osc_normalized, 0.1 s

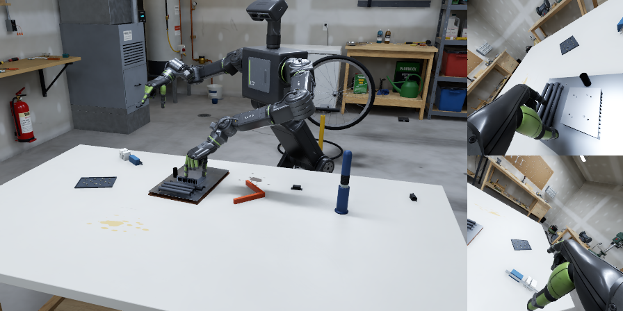R 520 -239 1018, 33 9 -94, 91 24 34, 72, tips 15 -12 123, 15 106 123, 6 43 75, -10 40 66, -21 39 59. L 542 191 834, 13 -2 -99, -97 19 -13, 37, tips 15 -11 127, 15 -83 128, 6 -44 66, -10 -41 58, -21 -40 53. Base. Camera 1229 1495 1476, -52 -78 -36, -83 55 0

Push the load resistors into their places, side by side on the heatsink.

[0.000, 0.000, 0.000, 0.000, 0.000, 0.000, -0.51, 0.000, 0.000, 0.000, 0.000, 0.000, 0.000, 0.000, 0.000, 0.000, 0.000, 0.000, 0.000, 0.000, 0.000, 0.000, -0.012, 0.020, -0.005, -0.006, -0.018, 0.109, 0.22, 0.000, 0.000, 0.000, 0.000, 0.000, 0.000, 0.000, 0.000, 0.000, 0.000, 0.000, 0.000, 0.000, 0.000, 0.000, 0.000, 0.000, 0.000]
